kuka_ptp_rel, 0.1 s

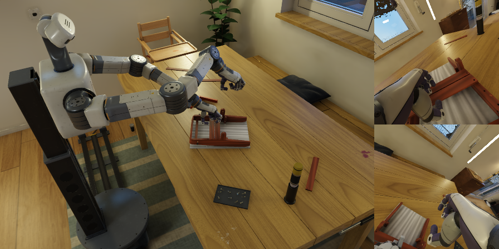R joints 93 21 -88 63 56 -83 73, 742 -169 291, 0 -1 -100, 87 -50 0, 24, tips 17 19 106, 17 74 107, 7 43 75, -10 40 66, -21 39 59. L joints 72 8 -98 63 50 -28 53, 664 -107 70, 6 -27 -96, -87 46 -19, 22, tips 16 -21 106, 17 -72 107, 6 -43 74, -10 -40 66, -22 -40 59. Torso joints 702. Base. Camera 125 -1159 1037, 27 73 -63, 91 -40 -7

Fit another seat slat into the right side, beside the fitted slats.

L: PTP_REL {A1 0.02, A2 0.07, A3 0.04, A4 0.13, A5 -0.04, A6 -0.07, A7 0.04}
